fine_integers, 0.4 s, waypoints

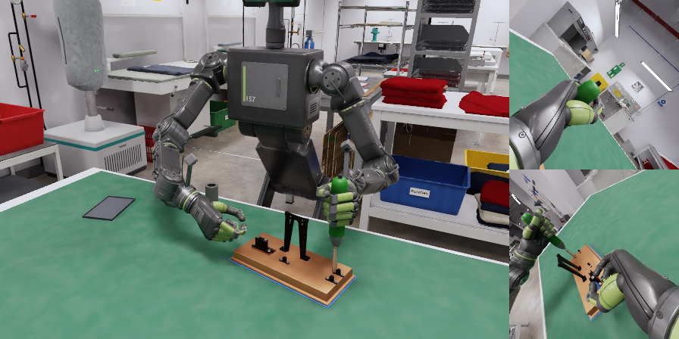R 502 158 87, -60 73 -34, 80 56 -20, 5, tips 18 33 106, 18 62 108, 6 43 74, -10 40 66, -21 39 59. L 568 346 215, 85 -52 5, -51 -85 -13, 0, tips 35 -63 103, 20 -36 70, 5 -35 69, -9 -31 65, -22 -30 63. Base. Camera 1270 567 562, -83 -42 -36, -46 89 1
50245,15760,8662,-10129,-16552,-4513,465,1761,3277,10648,1787,6162,10796,624,4322,7430,-989,4032,6615,-2119,3933,5925,56835,34557,21474,18692,-6543,20355,0,3541,-6322,10279,1978,-3606,6955,546,-3463,6927,-884,-3076,6460,-2160,-2968,6299,0,0,0

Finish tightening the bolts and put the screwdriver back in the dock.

50281,15787,8637,-10131,-16556,-4511,400,1766,3303,10686,1780,6136,10781,620,4338,7457,-990,4034,6601,-2102,3935,5930,56869,34601,21549,18571,-6532,20424,0,3426,-6551,10121,2055,-4317,5473,475,-4658,5923,-1020,-4291,5290,-2060,-3968,4700,5,-6,-1
